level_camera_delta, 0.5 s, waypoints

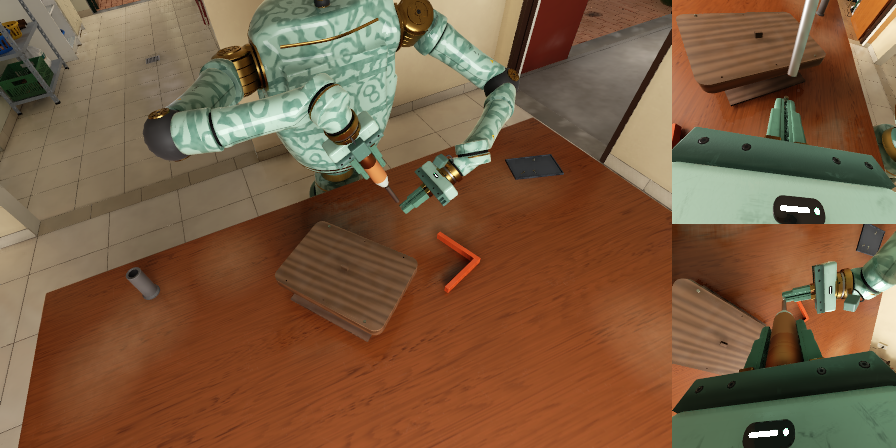R 20 531 621, 39 91 16, 84 -42 34, 34. L 103 703 653, -81 50 -32, -37 0 93, 2. Base. Camera 840, -9 75 65, 99 11 0

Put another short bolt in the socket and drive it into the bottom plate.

R500499500500500500490 L494482496500500500502 B500500500
